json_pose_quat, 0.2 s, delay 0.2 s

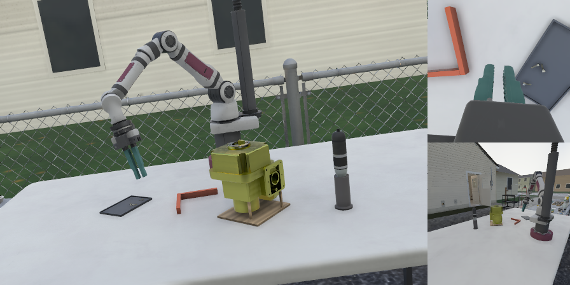R 326 -292 870, 16 24 -96, -19 -95 -26, 11. Camera 1689 -28 1258, -97 -2 -23, 2 99 -14
{"arm": {"position": [0.326, -0.292, 0.870], "rotation": [0.127, -0.984, 0.105, -0.066], "gripper": 0.011}}

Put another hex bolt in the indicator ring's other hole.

{"arm": {"position": [0.299, -0.340, 0.808], "rotation": [0.027, -0.996, -0.073, -0.053]}}
